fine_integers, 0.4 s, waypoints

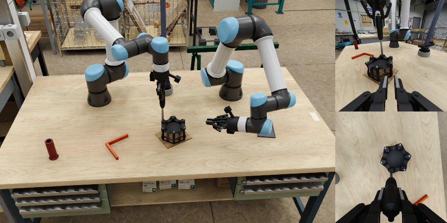R 400 -36 262, -1 1 -100, 97 -25 -2, 28. L 478 213 131, -49 -84 -24, -86 50 -2, 13. Camera 1720 -78 1168, -79 4 -61, 6 100 -1
40046,-3593,26195,-24694,-19200,120,2752,47834,21281,13124,9224,-16318,7483,1324

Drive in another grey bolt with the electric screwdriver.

39965,-3604,25712,-24652,-19164,170,1388,47835,21287,13121,9230,-16335,7477,1324
